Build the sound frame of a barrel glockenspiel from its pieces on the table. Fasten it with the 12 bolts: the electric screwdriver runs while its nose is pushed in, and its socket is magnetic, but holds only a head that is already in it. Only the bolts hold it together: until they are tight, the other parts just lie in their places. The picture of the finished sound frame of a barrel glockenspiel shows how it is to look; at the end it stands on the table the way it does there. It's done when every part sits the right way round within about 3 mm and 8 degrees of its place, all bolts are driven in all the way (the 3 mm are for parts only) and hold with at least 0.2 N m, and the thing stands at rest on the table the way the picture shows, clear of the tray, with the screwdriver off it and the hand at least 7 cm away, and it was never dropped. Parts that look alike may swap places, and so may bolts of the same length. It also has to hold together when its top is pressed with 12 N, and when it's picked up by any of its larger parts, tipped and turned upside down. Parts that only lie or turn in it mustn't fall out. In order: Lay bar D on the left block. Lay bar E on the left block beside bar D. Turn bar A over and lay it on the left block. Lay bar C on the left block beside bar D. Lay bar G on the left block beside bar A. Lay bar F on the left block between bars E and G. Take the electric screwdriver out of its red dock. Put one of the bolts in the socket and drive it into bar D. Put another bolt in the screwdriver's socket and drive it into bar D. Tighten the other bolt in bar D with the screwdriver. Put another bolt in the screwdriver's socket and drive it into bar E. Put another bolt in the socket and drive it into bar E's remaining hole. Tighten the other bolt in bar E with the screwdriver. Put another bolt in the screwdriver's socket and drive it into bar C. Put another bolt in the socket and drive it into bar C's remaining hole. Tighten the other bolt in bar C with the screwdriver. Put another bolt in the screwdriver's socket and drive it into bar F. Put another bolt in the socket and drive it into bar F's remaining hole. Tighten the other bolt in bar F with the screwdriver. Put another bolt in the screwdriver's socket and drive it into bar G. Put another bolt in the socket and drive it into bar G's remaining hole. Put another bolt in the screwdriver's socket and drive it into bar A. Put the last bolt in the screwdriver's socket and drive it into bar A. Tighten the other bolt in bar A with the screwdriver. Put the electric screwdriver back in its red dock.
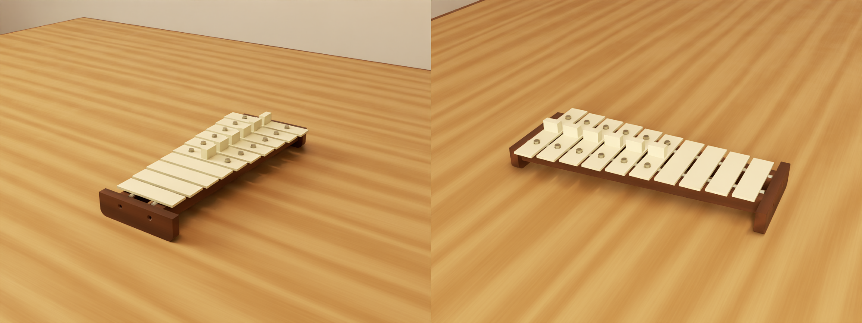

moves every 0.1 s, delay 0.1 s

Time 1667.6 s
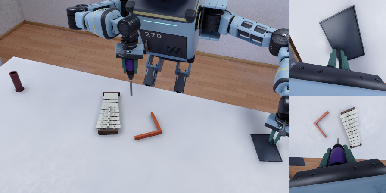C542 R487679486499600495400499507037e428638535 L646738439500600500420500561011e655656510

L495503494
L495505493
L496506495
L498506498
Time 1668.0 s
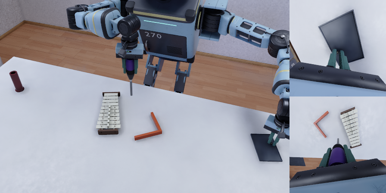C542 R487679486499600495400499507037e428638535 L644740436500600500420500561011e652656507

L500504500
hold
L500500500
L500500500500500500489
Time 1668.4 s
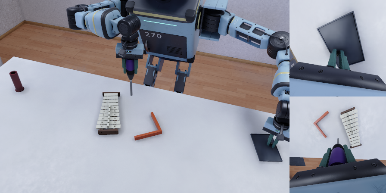C542 R487679486499600495400499507037e428638535 L644742436500600500420500561011e652657507

hold
hold
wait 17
L500497500
L500493500500501500500
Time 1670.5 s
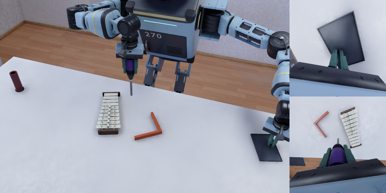C542 R487679486499600495400499507037e428638535 L644741436500600500420500561006e652657507

L498493500500510500500
L496496501500522500500
L495499501500530500500
L495500500500533500500
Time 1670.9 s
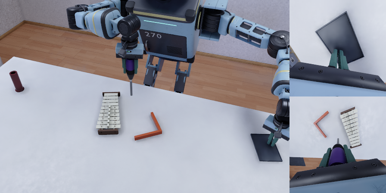C542 R487679486499600495400499507037e428638535 L642739436500600500436500577006e652656507

L494500500500534500500
L494500501500533500500e499497498
L496501501500527500500
L497502500500519500500
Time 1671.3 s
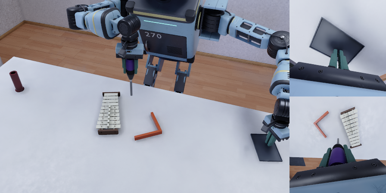C542 R487679486499600495400499507037e428638535 L640739436500600500481500598006e652656507

R500498500 L498505500500511500500
L499507500500504500500
L500505500
L500502500500500500515
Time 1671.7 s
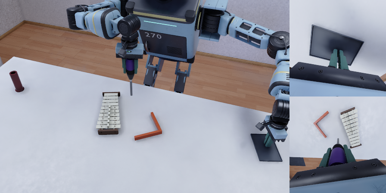C542 R487679486499600495400499507037e428638535 L639741436500600500495500600006e651657506

L500500501500500500509
hold
L501500500
hold
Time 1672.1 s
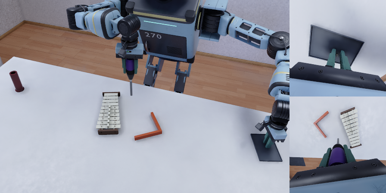C542 R487679486499600495400499507037e428638535 L639742436500600500495500600015e652657506

L500497500
L500494500500499500500
L503493500500494500500
L506494501500489500500
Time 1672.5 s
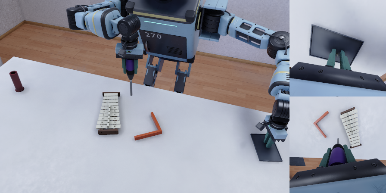C542 R487679486499600495400499507037e428638535 L640740436500600500493500600015e652656507

L508497502500486500500
L509499502500485500500
L507500502500488500500
L505500501500492500500
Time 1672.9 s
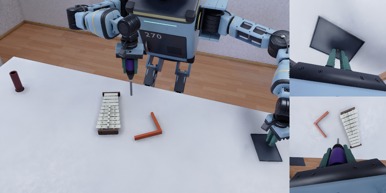C542 R487679486499600495400499507037e428638535 L643739437500600500473500596015e653656509

L502500501500495500500
hold
L500500500
hold
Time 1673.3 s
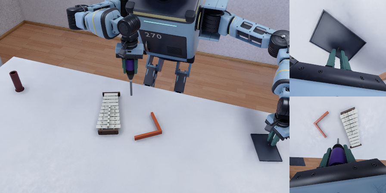C542 R487679486499600495400499507037e428638535 L644739437500600500467500594015e654656509

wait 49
L500501500500501500493
L500503500
L499506499500501500500
L500507500500501500500
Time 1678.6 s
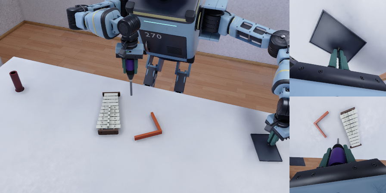C542 R487679486499600495400499507037e428638535 L644740437500600500468500595006e653657508

L500506500
hold
L500501500
L500501500500500500494
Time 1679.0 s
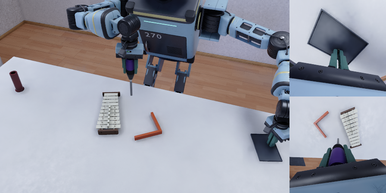C542 R487679486499600495400499507037e428638535 L644742437500600500469500595006e653657508

hold
hold
hold
hold
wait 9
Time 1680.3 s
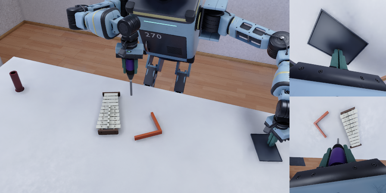C542 R487679486499600495400500507037e428638535 L644742437500600500469500595002e653657508

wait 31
L500499500
L500494500
L499487501
L496479502500501501500
L487477505501502503500e504491505
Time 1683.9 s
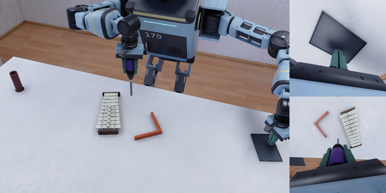C542 R487679486499600495400499507037e428638535 L643738437500600500469500595002e654656510

L471484510503503507500
L457492514504505511500
L451498517504506513500
L449497517504506514500
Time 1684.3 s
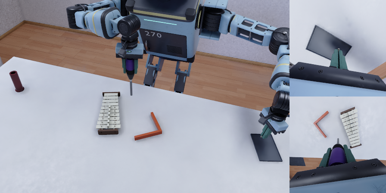C542 R487679486499600495400499507037e428637535 L629732442487599504475493597002e655655511

L448497518504506514500
L447497518503506514500e497499497
Re500502500 L447497518503505514500
L448497517503505514500e495501494
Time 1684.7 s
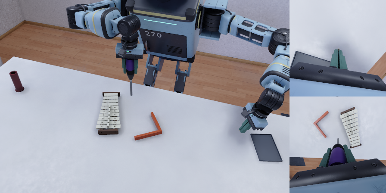C542 R487678486499600495400499507037e428637535 L606730449468594510487485598002e654655510

L448498517503506514500
L447495516501506514500
L449497518502505514500
L449496518502505515500e492504491
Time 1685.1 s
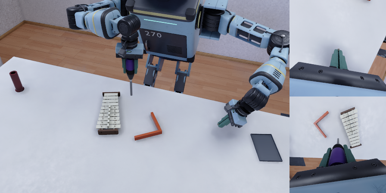C542 R487679486499600495400499507037e428638535 L582729456451585517499480598002e651657506

L450497518501504514500
L450496517500504514500
L450495517501504515500
L450496517501504515500
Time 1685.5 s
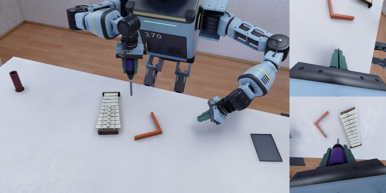C542 R487678486499600495400499507037e428638535 L560727464435572522510479597002e646660501

L449496517500504515500e483511487
L449496517500504515500
L450496516500503514500
L451496516499503514500
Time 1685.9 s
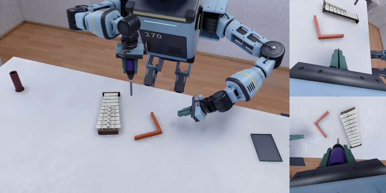C542 R487679486499600495400499507037e428639535 L537726471422556527520482596002e638667496

L450495517499503515500e478531494
L450495516500502515500e477538498
L451496516500502515500e475542500
L451497517499502515500
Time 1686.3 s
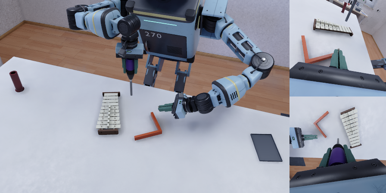C542 R487679486499600495400499507037e428638535 L514723478413538530528488595002e627682494

L453496516499501515500e470541505
L456495515499501513500
L464497513499500511500
L472497510499500509500
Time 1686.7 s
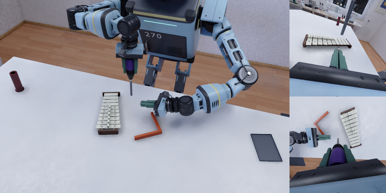C542 R487679486499600495400499507037e428638535 L494722484407520532532497595002e614697495

L482498507500500506500
L489498504500500503500e490512505
L495499502
L499500501
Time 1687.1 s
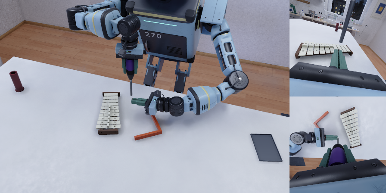C542 R487679486499600495400499507037e428639535 L487721487406513532532499595002e610702497

hold
hold
hold
hold
hold
L500500500
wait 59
R500501500
R500505500
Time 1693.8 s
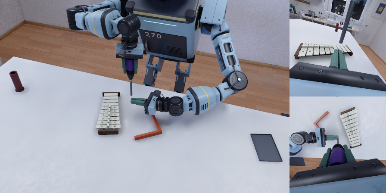C542 R487679486499600495400500507037e428639535 L487721487406513532532499595002e610702497

R500509500
R500511500
R501509500
R501506500
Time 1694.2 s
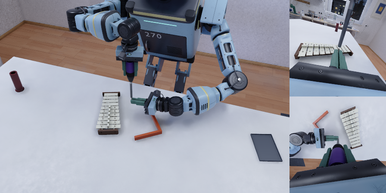C542 R487683486499600495400499507037e427641534 L487721487406513532532499595002e610702497

R500504500 L500499500500500501500
R500505500
R500506500
R500506500
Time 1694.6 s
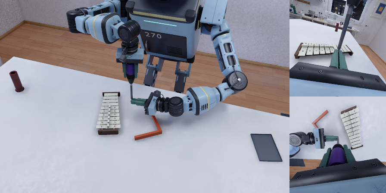C542 R487685486499600495400500507037e427642534 L487722487406513532532499595002e610703497

R501506500
R501506500
R500501500
R500497500
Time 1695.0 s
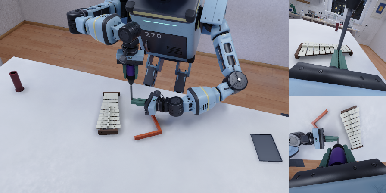C542 R488686486499600495400499507037e427642534 L487722487406513532532500595002e610702497

R500496500
R500499500
hold
hold
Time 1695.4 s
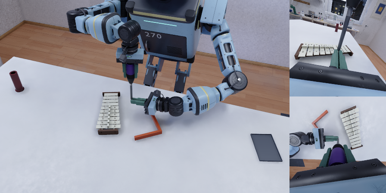C542 R487684486499600495400499507037e427642534 L487721487406512532532500595002e610703497

hold
hold
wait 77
L500500500500500500515
hold
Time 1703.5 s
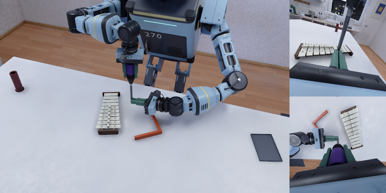C542 R487685486499600495400499507037e427642534 L487721487406512531532500595005e610703497

hold
hold
hold
hold
R498498501e498496502
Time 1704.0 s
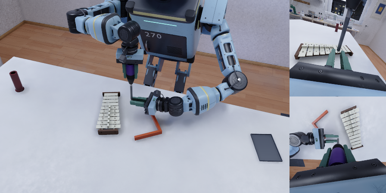C542 R487685486499600495400499507037e427642534 L487721487406512532532500595017e610703497

R494497502
R489497503 L502500500
R482499504 L506500498
R475502504 L505501496499500499500
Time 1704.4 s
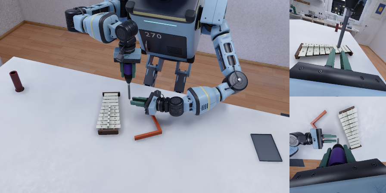C542 R482685487499600495400499507037e423641537 L488721486406512532532500595017e611703498

R466505502 L496502492498500495500
R460507501 L482503487497500491500
R457508502 L468504483496500488500
R458508503 L459505482495500485500
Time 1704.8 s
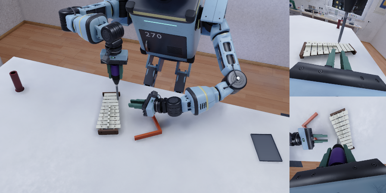C542 R466688487499600495400500507037e413645545 L481723481408525531532500595017e602696491

R464508502 L457504482494500483500e447462478
R473509501 L460504482494500484483
R485513501 L466503483495500486500
R494515501 L474505487496500489500
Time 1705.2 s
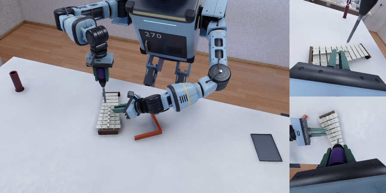C542 R454693488499600495400500507037e407648551 L463724473417548529533499595000e579682485

R499510500 L484508492497499493500
R501506500 L492511496498499496500
R501503500 L498511498
R500502500 L500511500
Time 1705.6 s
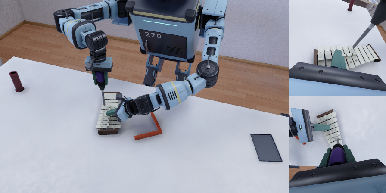C542 R453697488499600495400499507037e407650551 L459729471421554527532500595000e571681486

R500502500 L500509500
Re499497501 L500506500
R500500500 Le499500500
R500499500
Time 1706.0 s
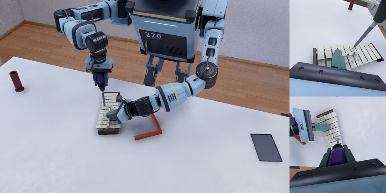C542 R453698488499600495400499507037e407649551 L459730471420554527532500595000e571682486

hold
hold
hold
hold
hold
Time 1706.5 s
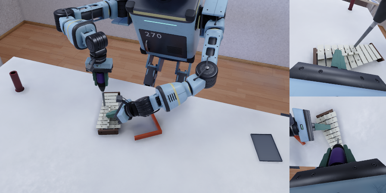C542 R453698488499600495400499507037e407649551 L459730470420553527532500595000e571682486

hold
hold
hold
hold
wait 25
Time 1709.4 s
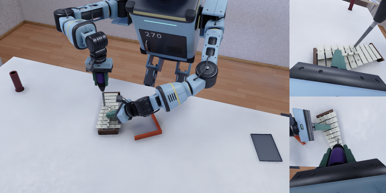C542 R453698488499600495400499507037e407649551 L459730470420553527532500595000e571682486

hold
hold
hold
hold
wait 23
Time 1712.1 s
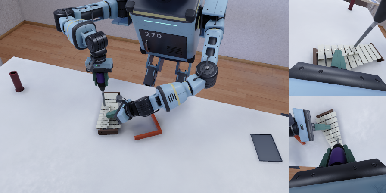C542 R453698488499600495400499507037e407649551 L459730470420553527532500595000e571682486

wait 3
R500500500
R500501499
R499502499
hold
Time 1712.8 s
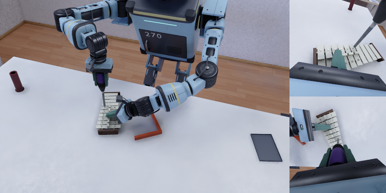C542 R453698488499600495400500507037e407649551 L459730470420553527532500595000e571682486

hold
R500499499
hold
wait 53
R500500500
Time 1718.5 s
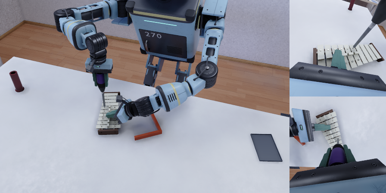C542 R453698488499600495400499507037e407649551 L459730470420553527532500595000e571682486

R500501500
R500502500
R500502499
R500501499
